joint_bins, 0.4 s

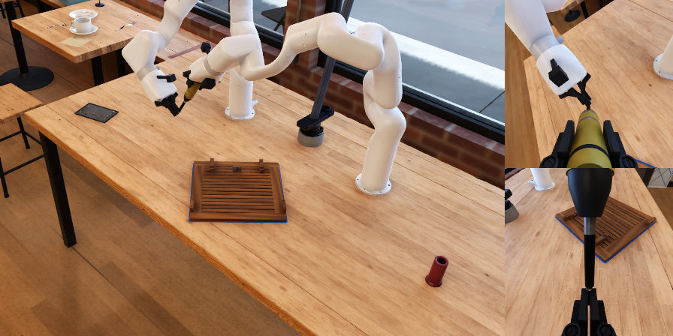R joints -36 4 7 134 41 80 -145, 402 -347 152, -7 78 -62, 100 9 0, 2. L joints 36 15 18 101 41 40 82, 394 -231 302, -10 -68 -72, -85 44 -30, 33. Camera 1456 942 1137, -61 -52 -60, -68 73 6

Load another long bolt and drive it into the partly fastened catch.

127 136 126 126 126 125 123 0 128 128 128 128 128 128 128 0
